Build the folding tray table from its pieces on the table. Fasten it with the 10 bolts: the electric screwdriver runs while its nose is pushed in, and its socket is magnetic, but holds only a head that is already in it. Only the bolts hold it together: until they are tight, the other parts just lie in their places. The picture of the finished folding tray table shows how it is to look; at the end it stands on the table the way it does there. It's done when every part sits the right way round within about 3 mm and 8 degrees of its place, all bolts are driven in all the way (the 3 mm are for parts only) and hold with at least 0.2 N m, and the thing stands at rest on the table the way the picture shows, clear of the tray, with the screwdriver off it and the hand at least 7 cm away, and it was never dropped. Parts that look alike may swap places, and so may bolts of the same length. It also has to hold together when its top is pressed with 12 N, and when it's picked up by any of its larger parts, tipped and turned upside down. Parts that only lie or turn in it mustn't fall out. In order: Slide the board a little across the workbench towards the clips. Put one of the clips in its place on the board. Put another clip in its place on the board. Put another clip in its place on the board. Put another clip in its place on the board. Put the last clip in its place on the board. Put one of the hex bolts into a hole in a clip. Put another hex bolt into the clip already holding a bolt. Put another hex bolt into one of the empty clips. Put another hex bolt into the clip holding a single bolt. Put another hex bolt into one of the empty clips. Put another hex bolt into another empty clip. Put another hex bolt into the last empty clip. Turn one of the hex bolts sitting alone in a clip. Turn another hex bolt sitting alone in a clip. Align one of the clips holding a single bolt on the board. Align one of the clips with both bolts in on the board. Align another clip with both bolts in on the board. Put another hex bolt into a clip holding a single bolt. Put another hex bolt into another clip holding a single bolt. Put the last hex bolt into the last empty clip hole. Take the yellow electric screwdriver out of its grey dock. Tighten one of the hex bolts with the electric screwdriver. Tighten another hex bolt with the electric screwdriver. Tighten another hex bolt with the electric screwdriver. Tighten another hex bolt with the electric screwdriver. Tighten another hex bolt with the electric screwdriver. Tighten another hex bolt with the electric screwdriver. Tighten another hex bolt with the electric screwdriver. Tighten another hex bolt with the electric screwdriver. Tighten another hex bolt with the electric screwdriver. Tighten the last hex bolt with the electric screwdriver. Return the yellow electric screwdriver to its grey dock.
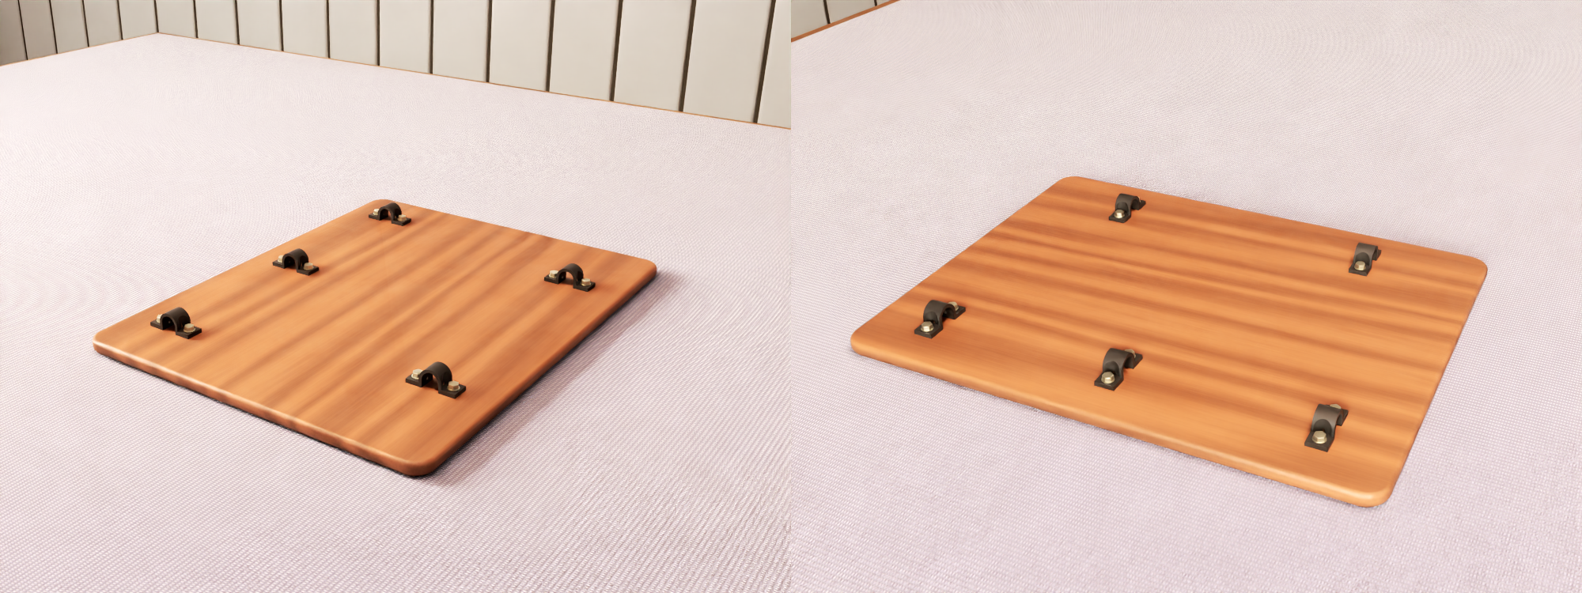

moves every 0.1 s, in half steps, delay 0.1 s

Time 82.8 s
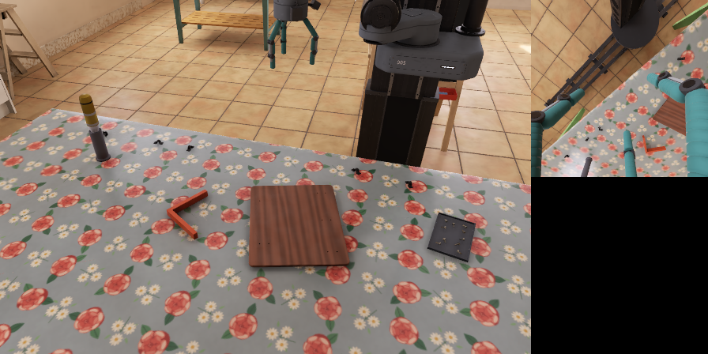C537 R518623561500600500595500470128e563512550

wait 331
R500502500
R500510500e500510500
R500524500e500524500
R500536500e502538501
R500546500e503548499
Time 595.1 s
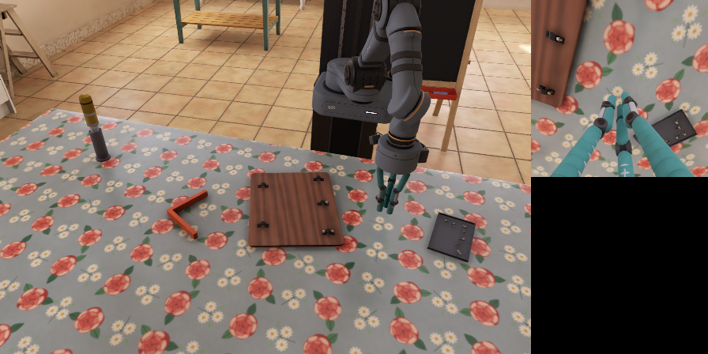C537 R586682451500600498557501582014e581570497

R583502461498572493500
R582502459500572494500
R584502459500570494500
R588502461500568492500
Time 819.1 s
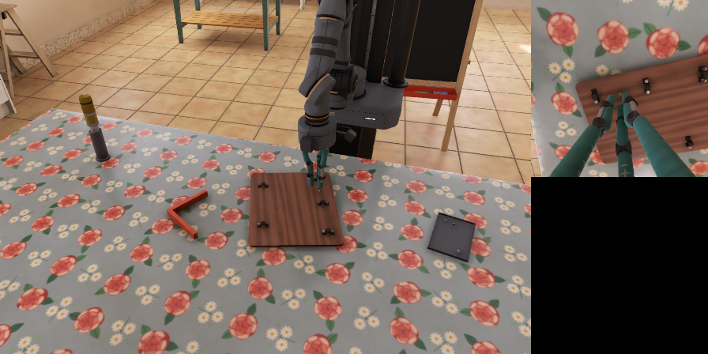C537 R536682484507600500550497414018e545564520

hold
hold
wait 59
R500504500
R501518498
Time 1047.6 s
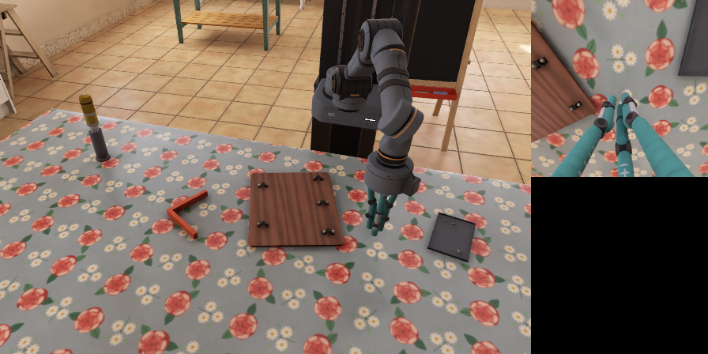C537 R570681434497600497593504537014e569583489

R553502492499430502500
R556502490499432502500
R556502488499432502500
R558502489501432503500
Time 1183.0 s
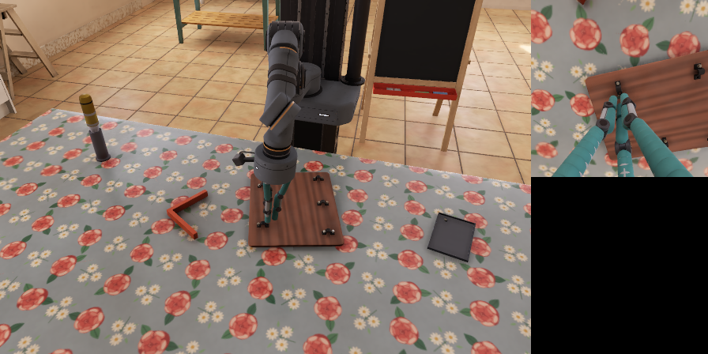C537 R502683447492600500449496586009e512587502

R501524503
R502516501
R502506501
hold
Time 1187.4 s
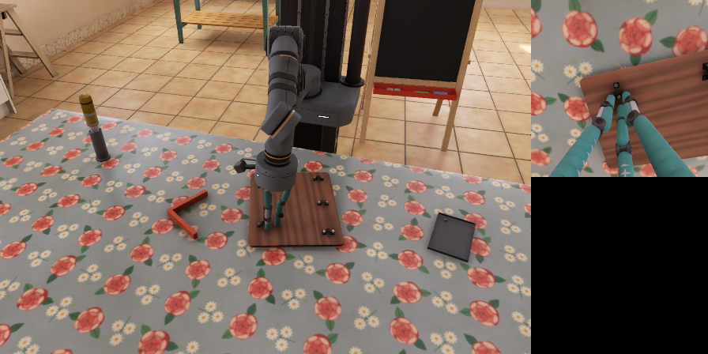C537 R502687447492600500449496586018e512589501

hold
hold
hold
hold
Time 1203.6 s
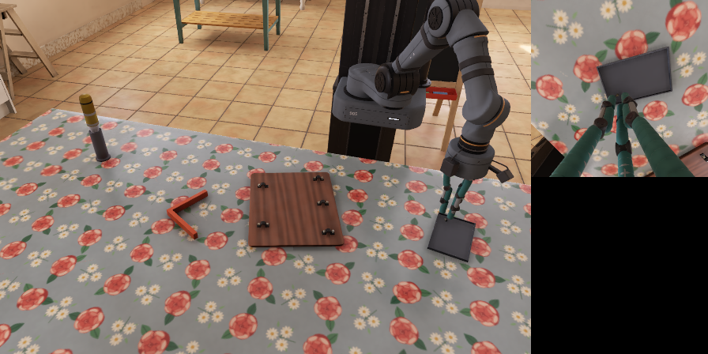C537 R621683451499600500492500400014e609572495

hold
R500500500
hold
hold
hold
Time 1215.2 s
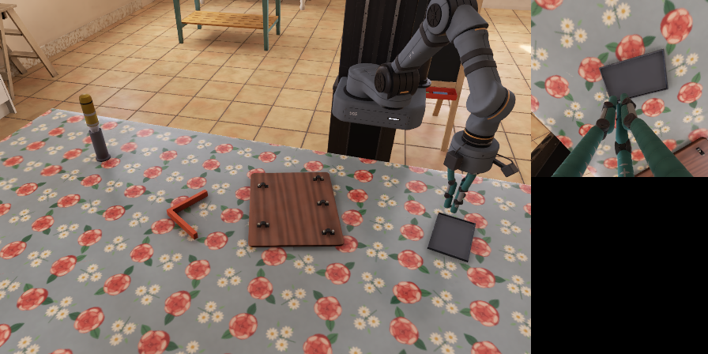C537 R621677450500600501497501400009e608570497

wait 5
B500499500
B500493500
B500480500
B500466500
B500454500
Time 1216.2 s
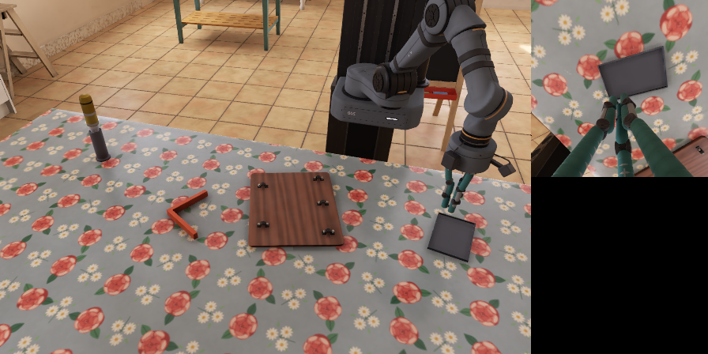C537 R616678452499600501497501400009e601570499

B500445500
B500440500
B500438500
B500440500
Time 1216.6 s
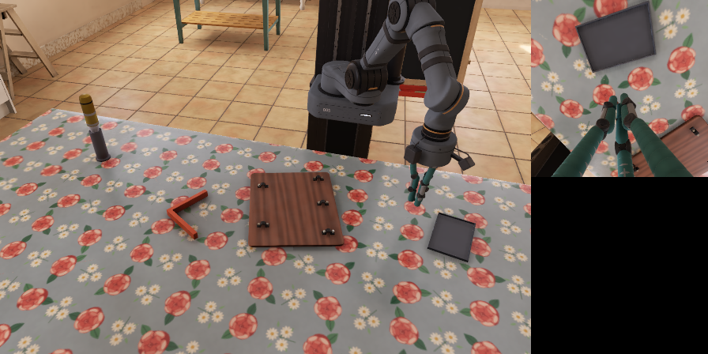C537 R592677459500600501497501400009e577570507

B500446500
B500455500
B500467500
B500480500
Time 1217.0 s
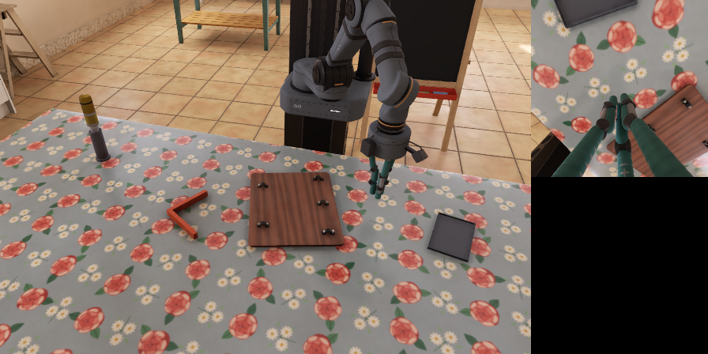C537 R571677466500600501497501400009e558570513

hold
hold
hold
hold
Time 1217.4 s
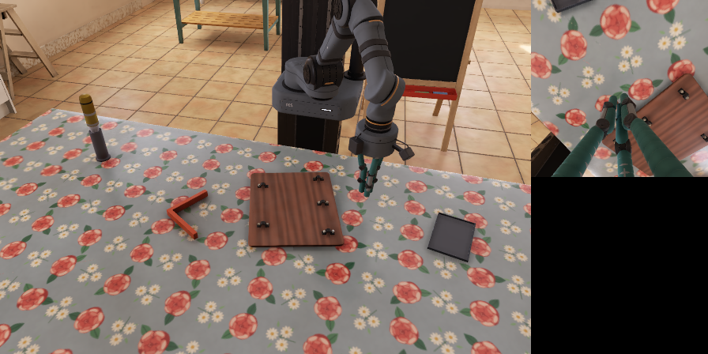C537 R569677467500600501497501400009e556570513

hold
hold
hold
hold
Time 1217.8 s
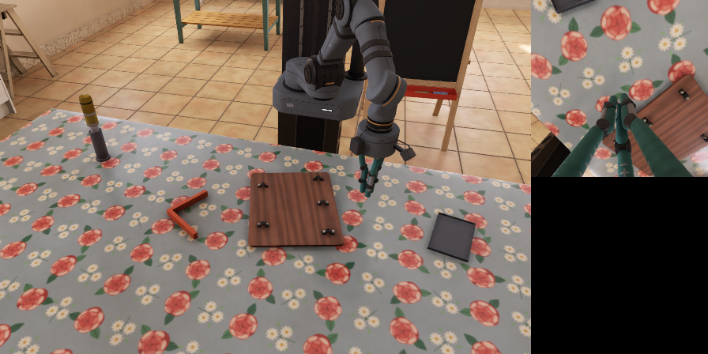C537 R568677467500600501497501400009e556570513

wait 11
R497500501501490503500
R495500503503478505500
R492500504503466509500
R492500506507456513500
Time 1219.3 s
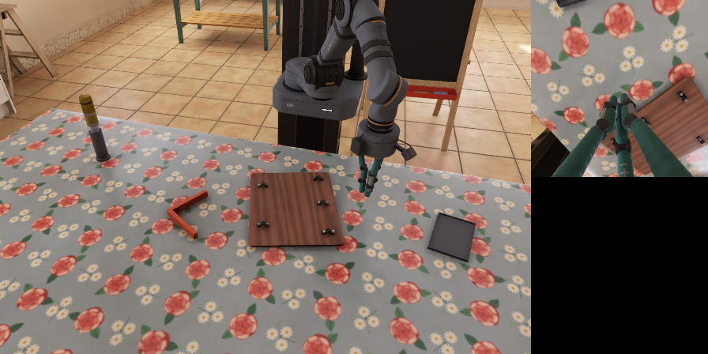C537 R567677467496600502511503401009e557571513

R491502508510444514500
R489502509512436514500
R484502510516432516500
R484502510518434516500
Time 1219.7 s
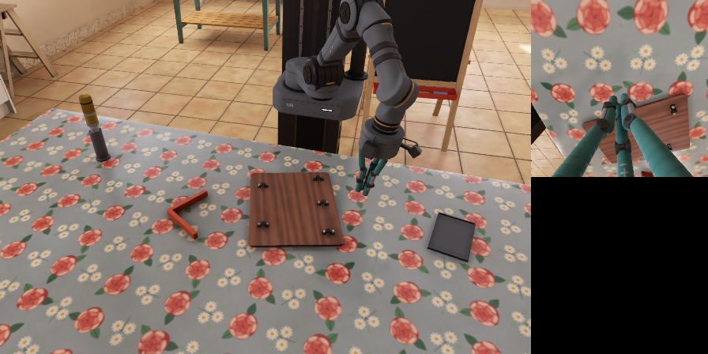C537 R565677469485599505548512413009e560573511

R483504507520434515500
R483502507523434514500
R485502508526434512500
R487502508528436511500
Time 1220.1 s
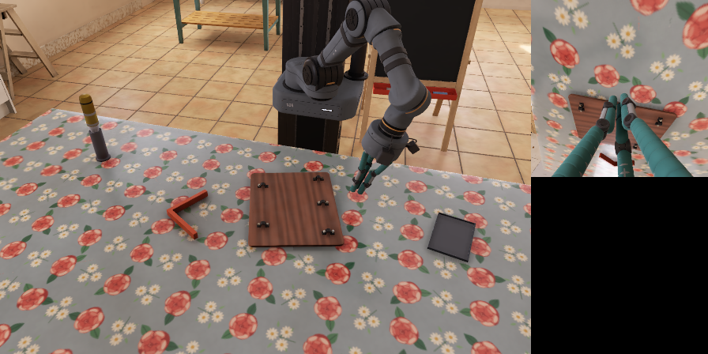C537 R562678471470595510581531450009e564577508

R487502507530436512500
R485504508532438512500
R484504510534438511500
R483502507537440510500
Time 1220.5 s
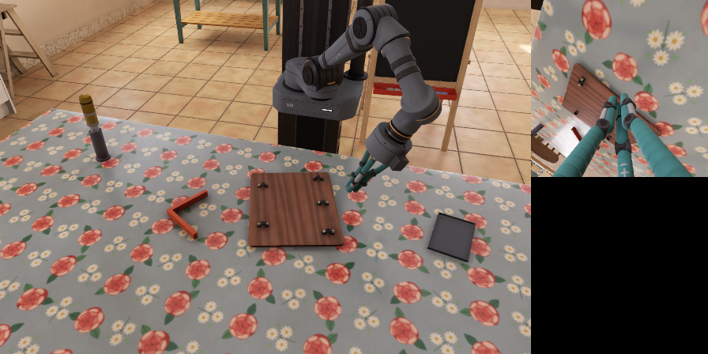C537 R558678473455588514589545507009e569581506

R485502508541440509500
R485502508542442507500
R486502510544444508500
R484500510546446508500
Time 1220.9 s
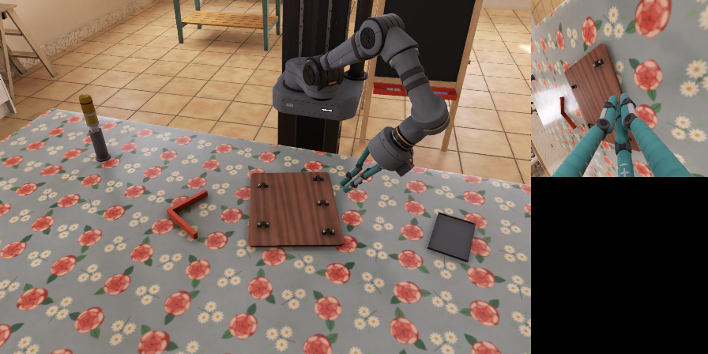C537 R555679474442580518572539556009e573586503

R485500508548448507500
R485502508549450505500
R484504510551450504500
R486502510553452504500
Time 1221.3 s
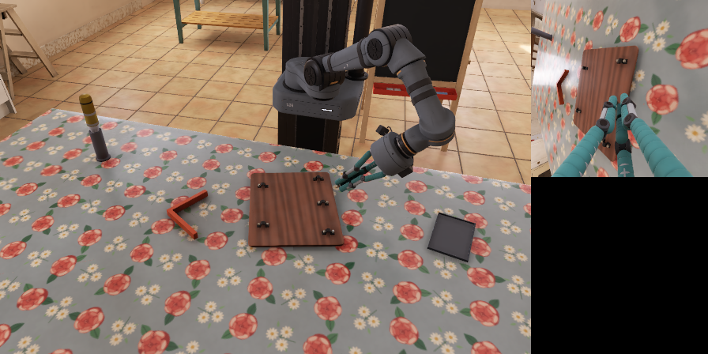C537 R552679476433571521547519586009e578593501

R487502508555454505500
R485504508558456503500
R482504509558458503500
R484504510558460502500
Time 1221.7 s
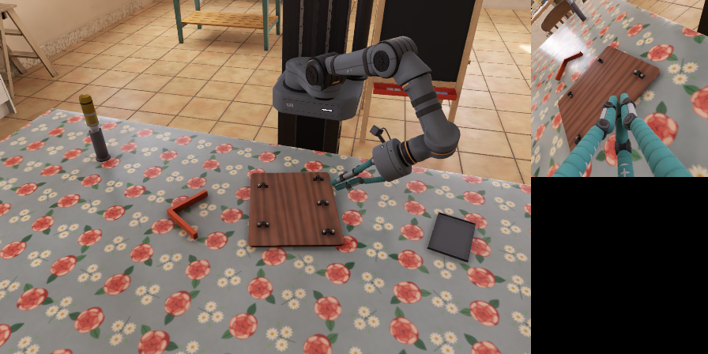C537 R549679478423559524515480597009e582600499

R486504510562462503500
R484502510562466503500
R485502508565468501500
R485504508565470500500
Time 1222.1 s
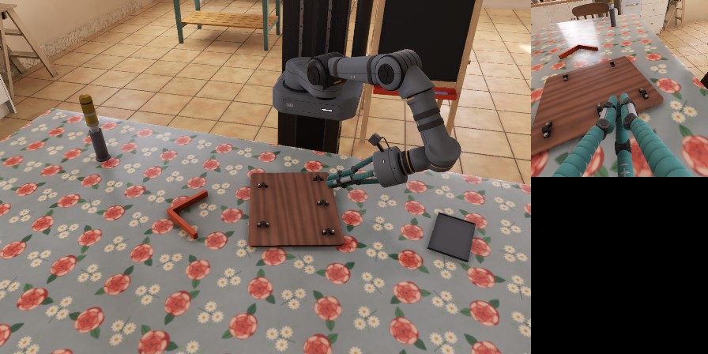C537 R545680480415546526491439579009e585608497

R484504510565472500500
R484504510565474500500
R486506510561478500500
R487508508552484500500
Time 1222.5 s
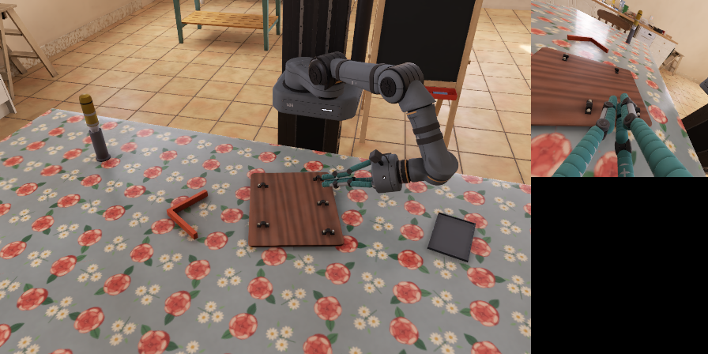C537 R542681482409531528479408532009e587616495

R490512505538488499500
R492518504525492500500
R497520501515496500500
R500522500
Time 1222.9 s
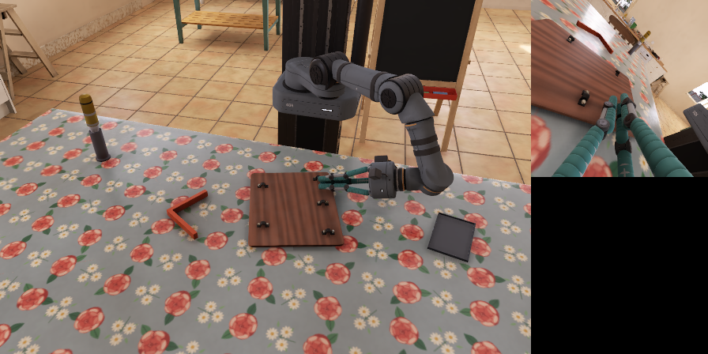C537 R540684483407525528478403511009e588623495

R503516499
hold
R500500500
hold
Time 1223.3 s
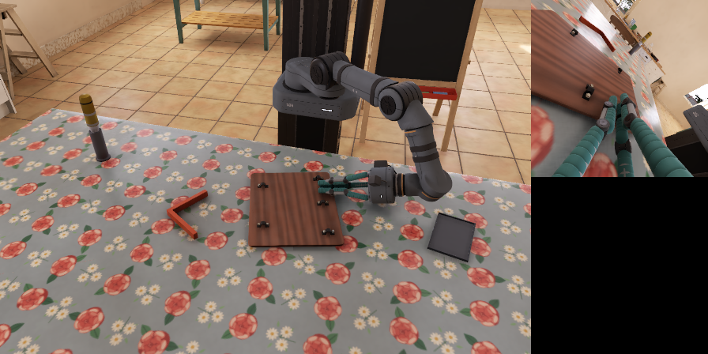C537 R541687483407524528478403510009e588625495

hold
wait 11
R500502500
hold
hold
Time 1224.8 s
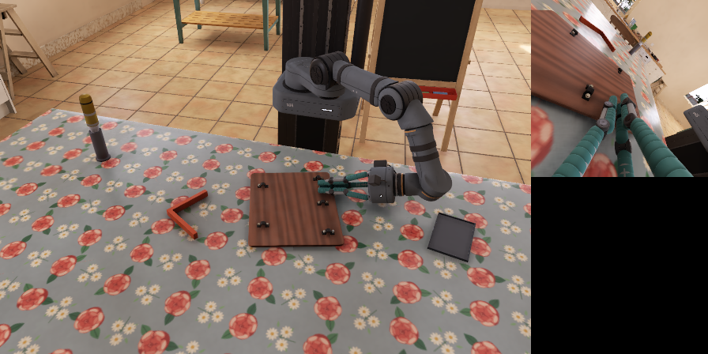C537 R540687483407524528478403510009e588625495

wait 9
R500500500500500500505
hold
hold
hold
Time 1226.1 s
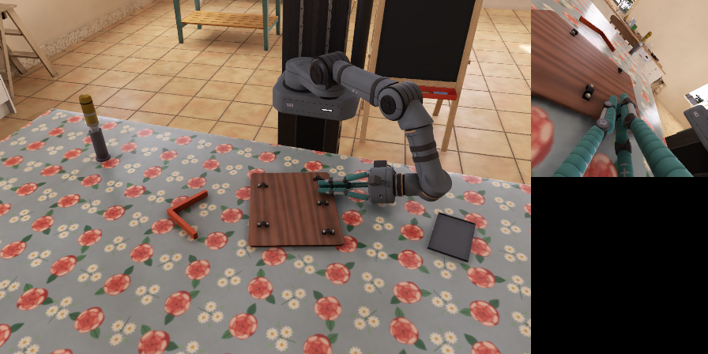C537 R540687483407524528478403510009e588625495

hold
hold
hold
hold
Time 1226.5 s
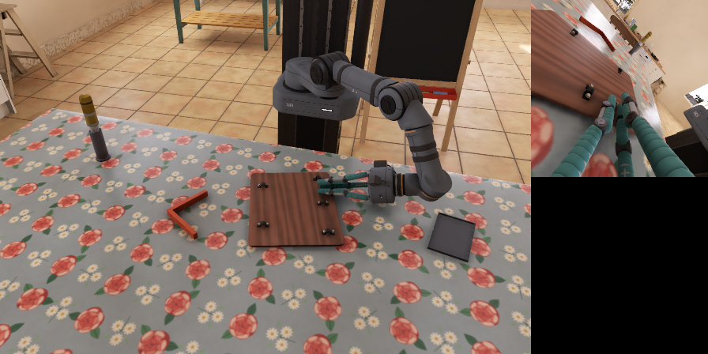C537 R540687483407524528478403510014e588625495

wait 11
R503492499
R507482498
R509470497494500494500
R511462497485502487504
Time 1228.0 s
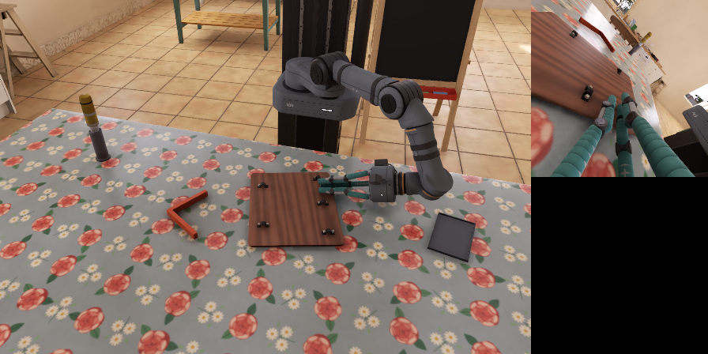C537 R541684482407525528477403511014e588620495

R509468499476506478500
R504482501470510470500
R499496502463514463500
R499502502459516458500
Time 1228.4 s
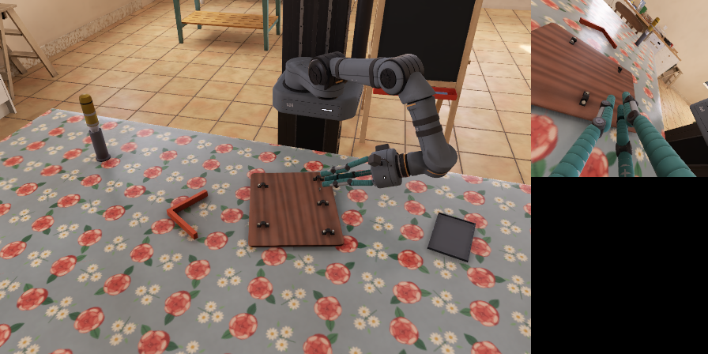C537 R543679482418551524458416534018e582599499

R499504504458520453500
R497504501461522452500
R496506501463526451500
R497508501465528451500
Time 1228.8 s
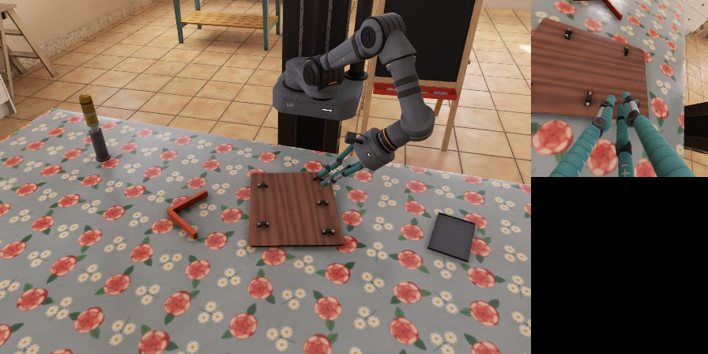C537 R542680483440578516442444559018e565577508

R495508503469528451500
R493506502473526452500
R494506500478524457500
R496506499484520464500
